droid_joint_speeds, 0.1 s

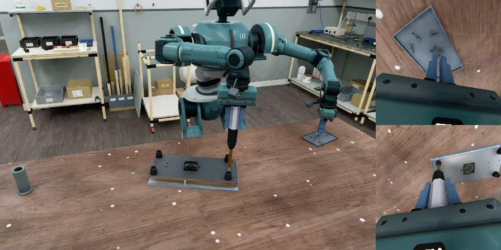R joints 101 24 -95 57 -82 95 54, 598 -188 256, 0 0 -100, -35 -94 0, 29. L joints 34 72 -51 108 -109 80 -89, 385 377 35, 0 -1 -100, -86 51 -1, 7. Torso joints 367. Base. Camera 1293 -551 656, -85 26 -47, 29 96 1

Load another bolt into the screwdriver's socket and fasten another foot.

[-0.05, 0.02, -0.01, 0.05, -0.02, -0.06, 0.03, 1.00, 0.00, 0.00, 0.00, 0.00, 0.00, 0.00, 0.00, 0.92, 0.000, 0.000, 0.000, 0.00]
